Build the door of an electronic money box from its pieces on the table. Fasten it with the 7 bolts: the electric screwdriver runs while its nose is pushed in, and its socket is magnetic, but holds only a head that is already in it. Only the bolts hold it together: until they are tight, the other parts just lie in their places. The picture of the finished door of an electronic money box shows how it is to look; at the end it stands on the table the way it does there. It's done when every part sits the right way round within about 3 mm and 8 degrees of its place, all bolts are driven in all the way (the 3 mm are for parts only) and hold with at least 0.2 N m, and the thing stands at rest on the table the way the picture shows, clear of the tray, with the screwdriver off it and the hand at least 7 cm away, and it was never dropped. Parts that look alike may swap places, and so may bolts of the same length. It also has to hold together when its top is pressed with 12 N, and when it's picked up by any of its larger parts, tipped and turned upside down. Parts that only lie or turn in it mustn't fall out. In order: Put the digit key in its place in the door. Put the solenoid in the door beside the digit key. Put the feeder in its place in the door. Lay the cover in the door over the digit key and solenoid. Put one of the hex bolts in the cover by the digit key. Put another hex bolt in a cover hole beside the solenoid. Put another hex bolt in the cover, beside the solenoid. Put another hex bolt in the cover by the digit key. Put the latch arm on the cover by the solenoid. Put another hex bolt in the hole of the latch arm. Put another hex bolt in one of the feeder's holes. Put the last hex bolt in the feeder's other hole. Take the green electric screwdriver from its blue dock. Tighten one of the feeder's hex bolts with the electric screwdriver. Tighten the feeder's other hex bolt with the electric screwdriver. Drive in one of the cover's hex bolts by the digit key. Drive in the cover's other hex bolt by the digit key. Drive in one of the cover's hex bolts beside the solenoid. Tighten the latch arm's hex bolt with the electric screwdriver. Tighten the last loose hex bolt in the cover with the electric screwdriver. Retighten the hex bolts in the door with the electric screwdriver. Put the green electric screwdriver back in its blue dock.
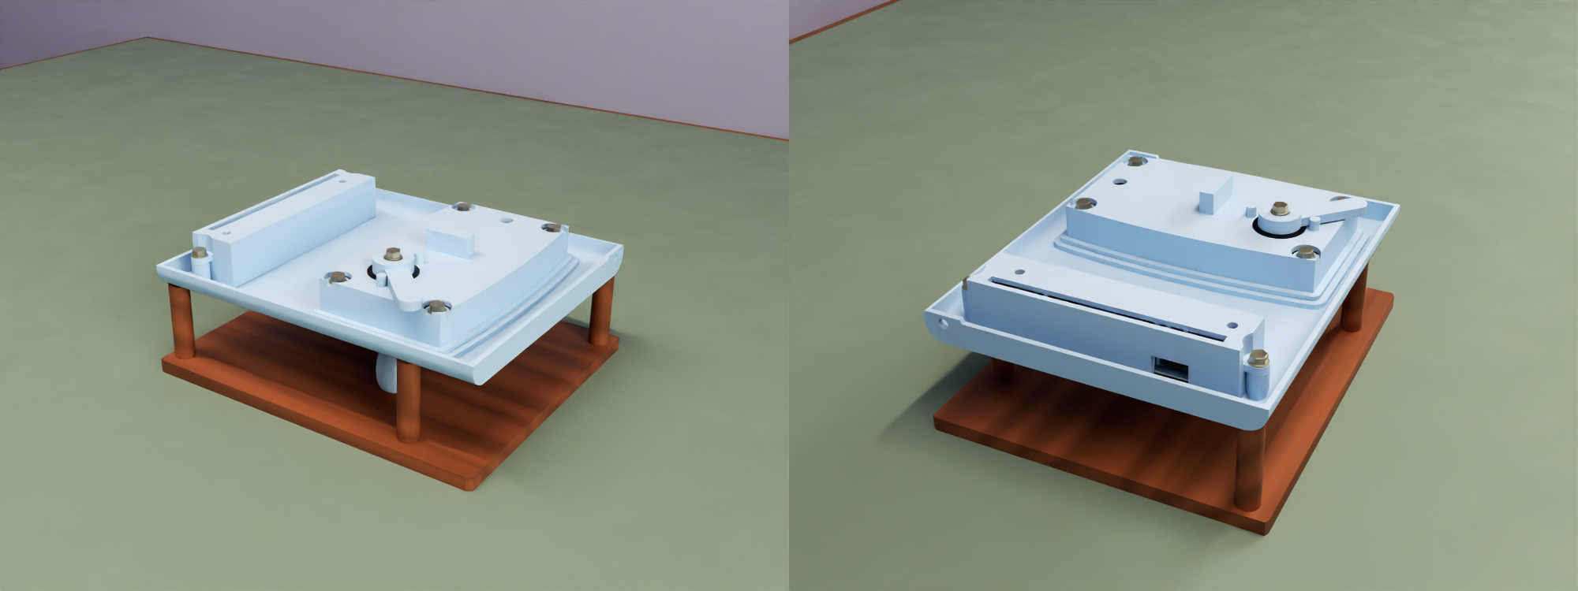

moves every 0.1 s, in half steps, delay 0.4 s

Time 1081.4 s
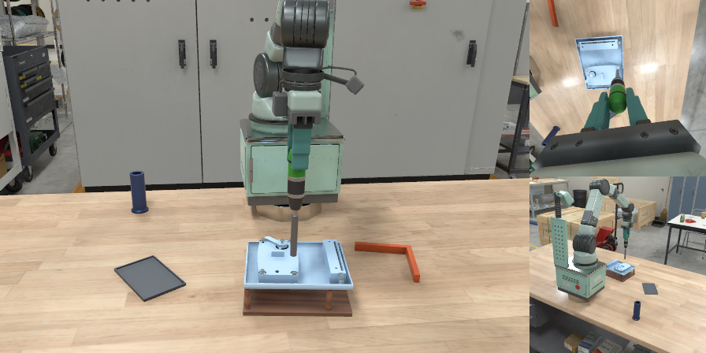C521 R515568449498600500511501401031e524470520

R454514501
R466510500
R476508499
hold
R496500500
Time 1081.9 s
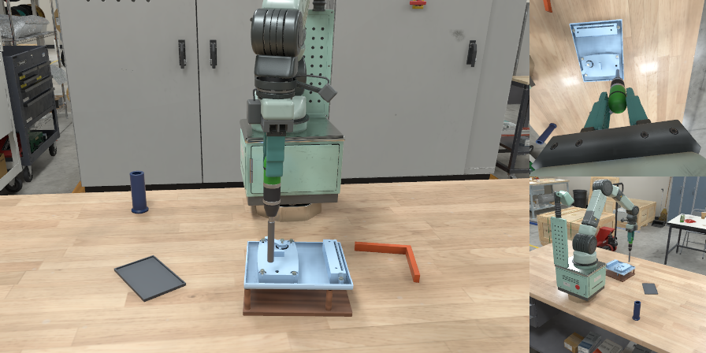C521 R502572449498600500511501401031e519471517

hold
hold
hold
hold
hold
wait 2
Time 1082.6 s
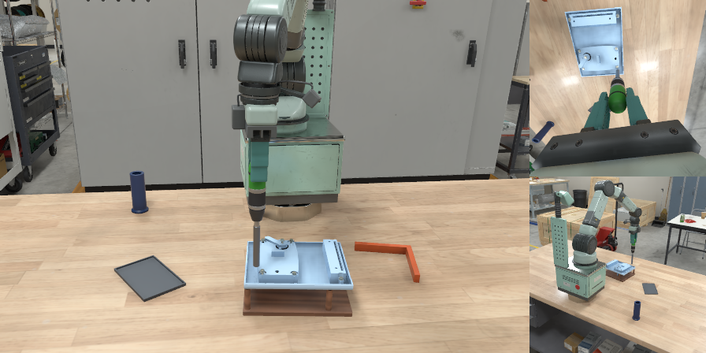C521 R498574449498600500511501401031e518472516

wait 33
R502498500
R506498499
R510496499
R512496501
R512498501
hold
hold
hold
hold
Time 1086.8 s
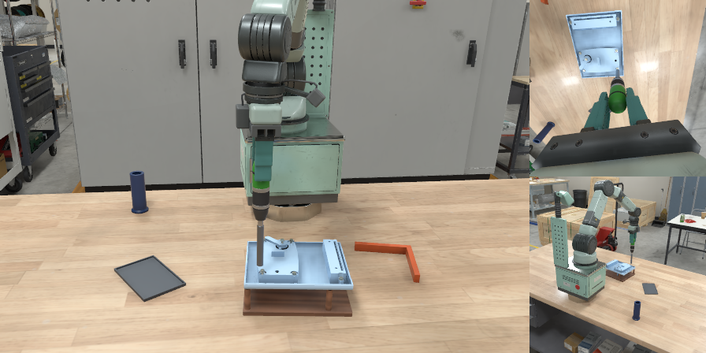C521 R500573449498600500511501401031e518472516

R502498500
hold
hold
hold
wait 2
R500500500
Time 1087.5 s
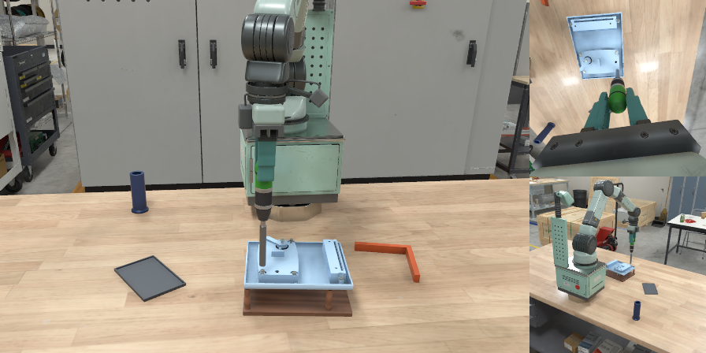C521 R501573449498600500511501401031e519472516

R502504500
R502508500
R502508500
R500508500
R500508500
R500508500
R500506500
R500508500
hold
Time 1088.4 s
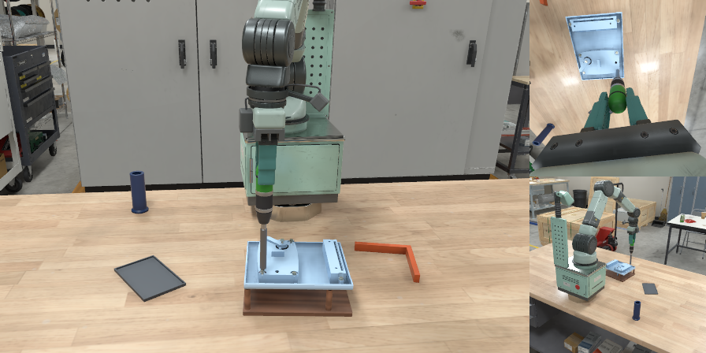C521 R501575450498600500511501401031e519472515

hold
hold
hold
hold
hold
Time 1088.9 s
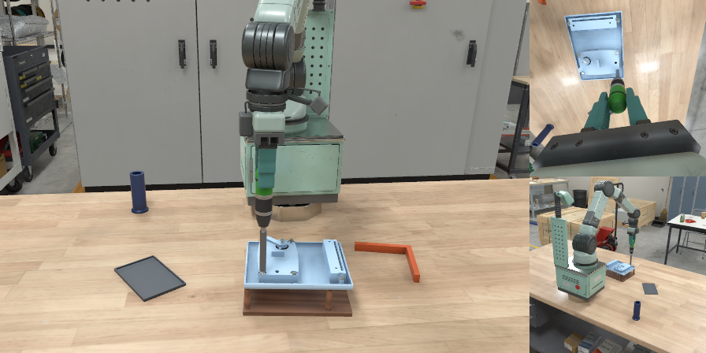C521 R501576449498600500511501401031e519473515

R500504502
hold
hold
R502504500
R502506500
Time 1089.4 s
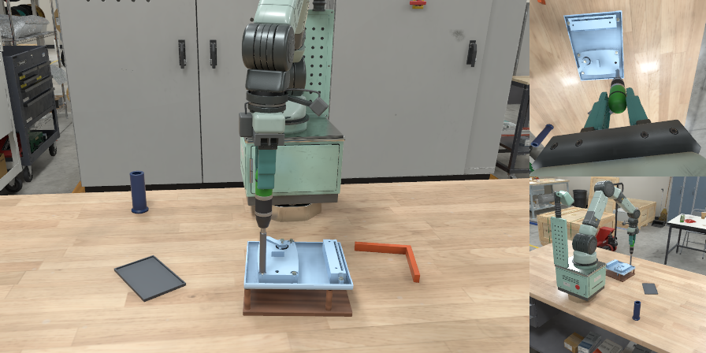C521 R501577449498600500511501401031e519473515

hold
hold
hold
hold
hold
hold
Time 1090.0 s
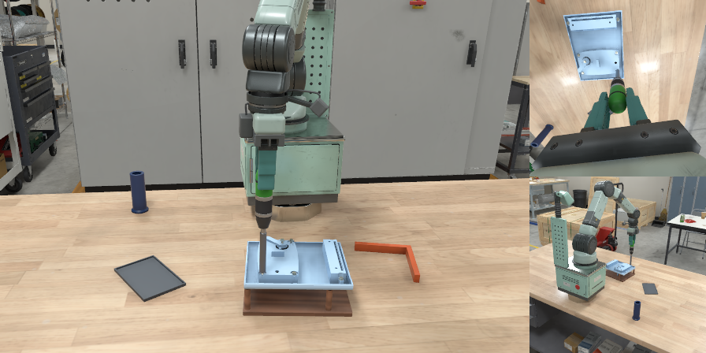C521 R501577449498600500511501401031e519473514

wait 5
R500506502
R500508502
hold
R502508500
hold
hold
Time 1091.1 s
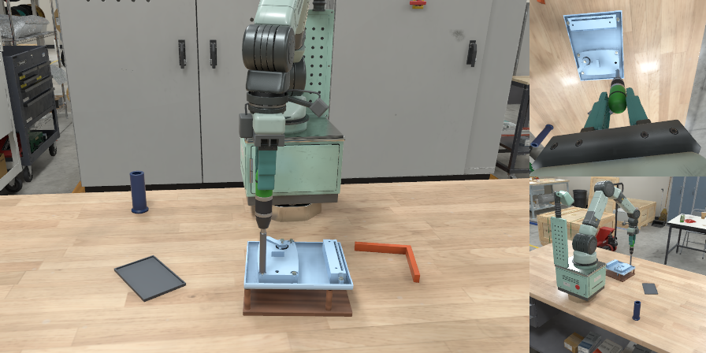C521 R501577449498600500511500401031e519473514

R500508502
hold
hold
R502508500
hold
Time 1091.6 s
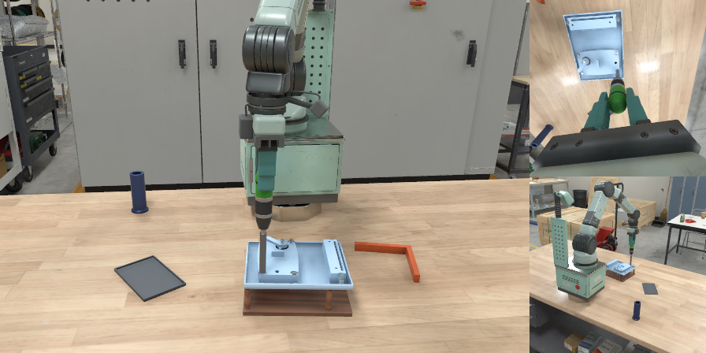C521 R501578449498600500511501401031e519473514

hold
R500508502
hold
hold
R502508500
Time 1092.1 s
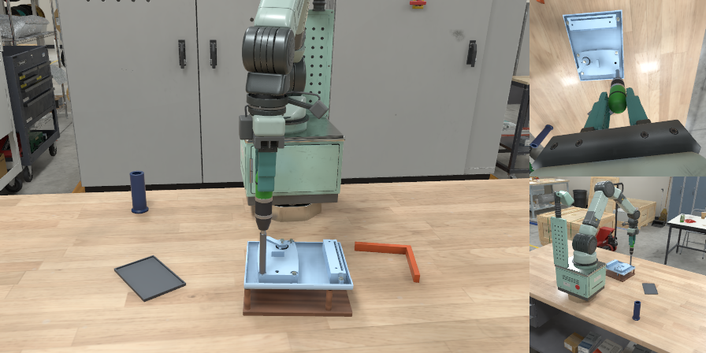C521 R501578449498600500511501401031e519473514

hold
hold
R500508502
hold
hold
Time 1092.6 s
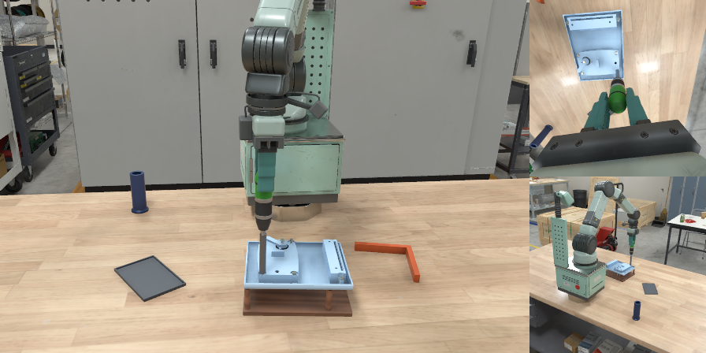C521 R501578449498600500511501401031e519473514

R502510500
hold
hold
hold
hold
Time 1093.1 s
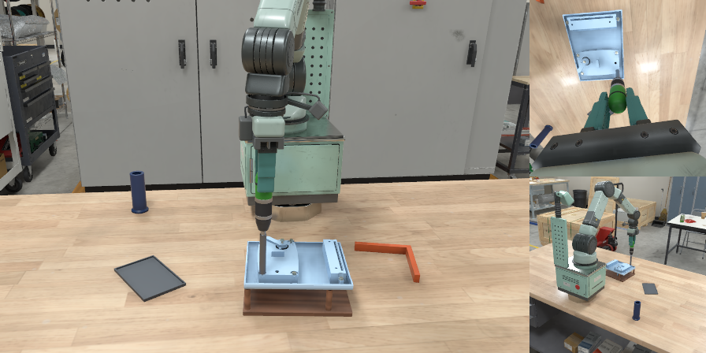C521 R501578449498600500511500401031e519473514

hold
R500508502
hold
hold
R502510500
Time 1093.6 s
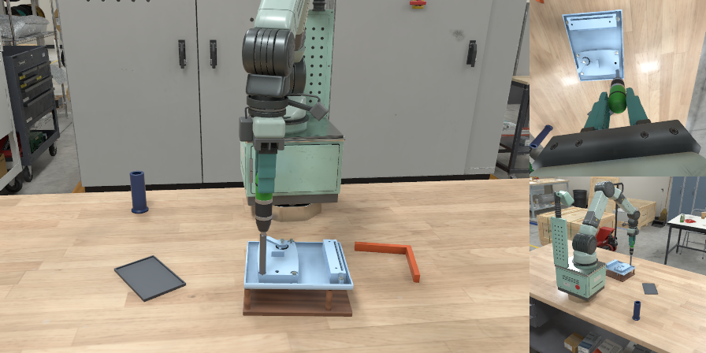C521 R501579449498600500511501401031e519474514

hold
hold
hold
hold
hold
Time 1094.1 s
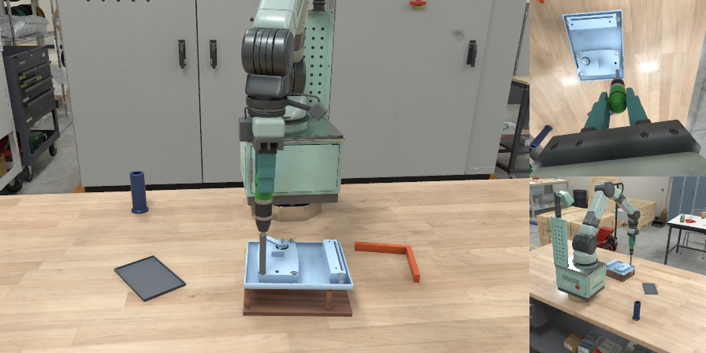C521 R501579449498600500512501401031e519474514

Re507504495
hold
hold
hold
R502498502
R504458500
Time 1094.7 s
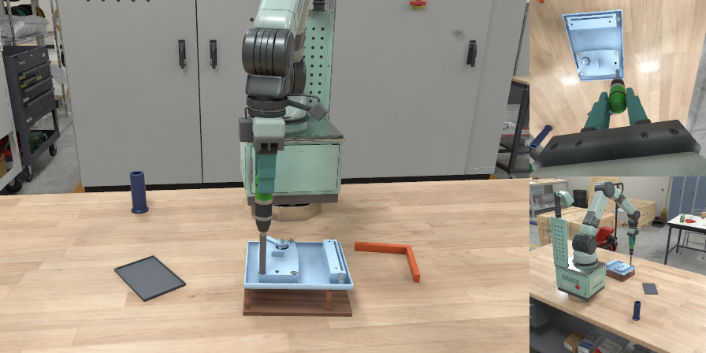C521 R501579449498600500512501401031e520474513

R506424501
R506432499
hold
hold
hold
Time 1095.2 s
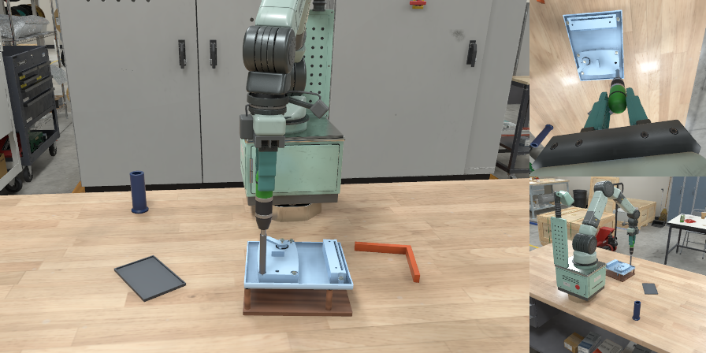C521 R502574449498600501512501401031e520471517

hold
hold
hold
hold
hold
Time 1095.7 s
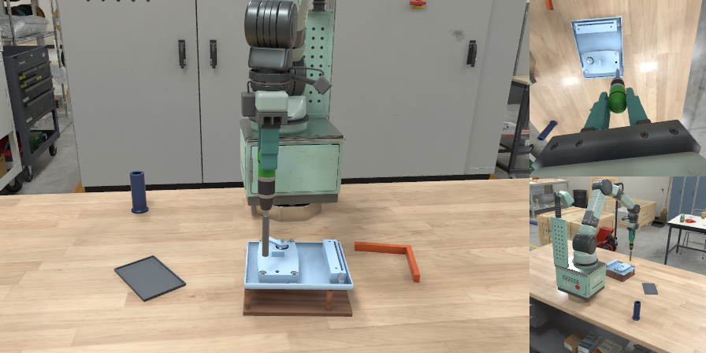C521 R502568449498600500511501401031e520470519

hold
hold
hold
hold
hold
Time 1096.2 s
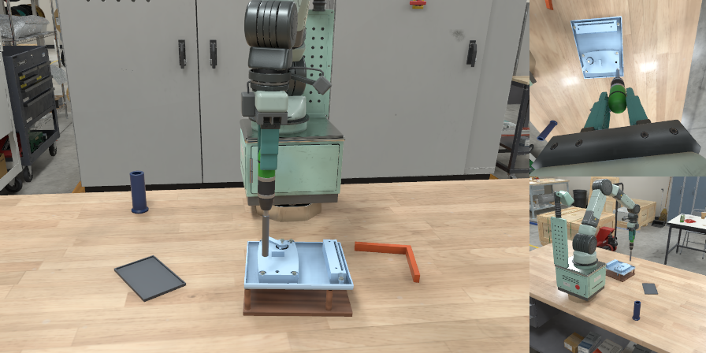C521 R502568449498600500511501401031e520470519

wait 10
R500496504
R497492510
R494486521
R492482539
R492482557
R490488573
R489498581
R489514581
R490526573
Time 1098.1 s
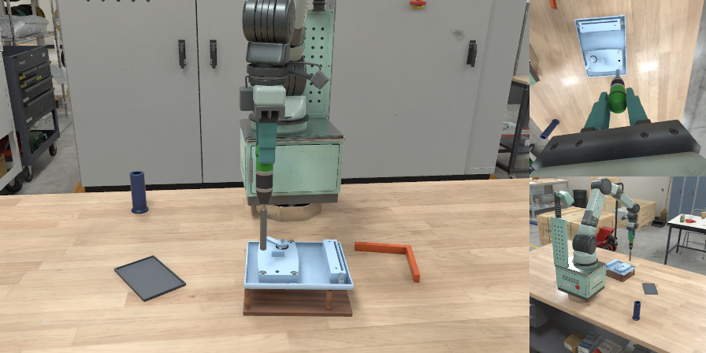C521 R501566454498600500511501401031e519468523

R491532561500500498500
R495530544
R497524530
R498516516
hold
